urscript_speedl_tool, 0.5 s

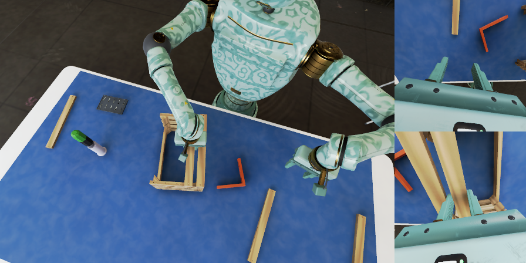R -11 730 248, 0 100 0, -100 0 5, 30. L 348 622 133, 0 100 1, -84 0 54, 53. Base. Camera 910, 2 92 40, 100 -2 0

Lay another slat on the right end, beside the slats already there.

speedl(in_tool([-0.001, -0.001, 0.001, 0.00, 0.00, 0.00]), a=5) # right
rq_move(173) # right
speedl(in_tool([0.064, -0.021, 0.075, 0.00, 0.00, -0.05]), a=5) # left
rq_move(128) # left
set_base([0.000, 0.000, 0.000])
